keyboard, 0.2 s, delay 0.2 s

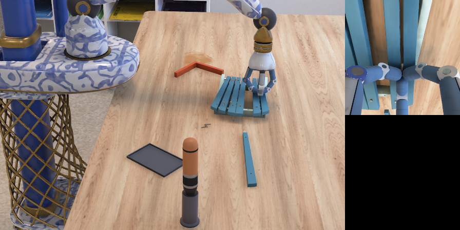R 291 864 1716, -1 99 -14, 83 -7 -56, 4, tips 0 -10 132, 9 5 132, -9 4 133. Base. Camera 903, 0 48 88, 100 0 0

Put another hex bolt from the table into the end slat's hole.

> z8
